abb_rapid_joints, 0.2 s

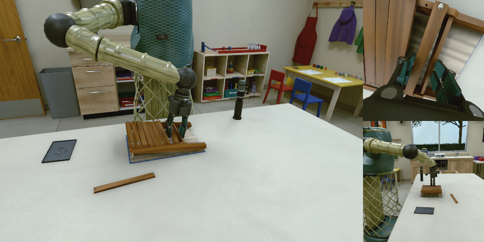R joints 84 19 71 103 77 81 75, 646 49 57, 4 -16 -99, -20 97 -17, 47. Torso joints 720. Base. Camera 1463 5 517, -89 8 -45, 8 100 2
MoveAbsJ [84.3,19.3,71.3,102.6,77.0,80.7,74.9], vmax, fine, tool0;
g_MoveTo 46.5;
Set_torso [719.8];
Set_base [0.0,0.0,0.0];

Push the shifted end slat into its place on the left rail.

MoveAbsJ [84.2,18.9,71.3,102.4,77.1,80.7,74.8], vmax, fine, tool0;
g_MoveTo 39.9;
